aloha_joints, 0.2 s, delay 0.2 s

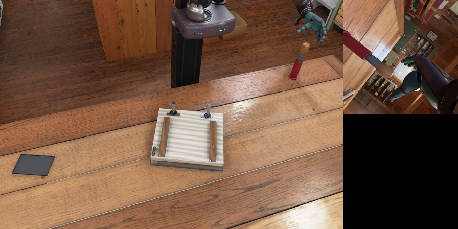R joints -76 66 16 67 92 -94 -140, 318 500 242, 66 -74 -15, 71 67 -20, 96, tips 15 -12 123, 21 106 124, 4 106 125, -12 107 122, -27 101 104. Torso joints 745. Base. Camera 1365 -565 1087, -64 21 -74, 30 95 1
[-1.334, 1.160, 0.285, 1.172, 1.608, -1.641, -2.446, 1.00, 0.015, -0.012, 0.123, 0.021, 0.106, 0.124, 0.004, 0.106, 0.125, -0.012, 0.107, 0.122, -0.027, 0.101, 0.104, 0.745, 0.000, 0.000, 0.000]

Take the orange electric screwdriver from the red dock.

[-1.376, 1.317, 0.283, 1.096, 1.564, -1.611, -2.393, 1.00, 0.015, -0.013, 0.123, 0.021, 0.105, 0.124, 0.004, 0.106, 0.125, -0.012, 0.107, 0.122, -0.028, 0.105, 0.102, 0.745, 0.000, 0.000, 0.000]
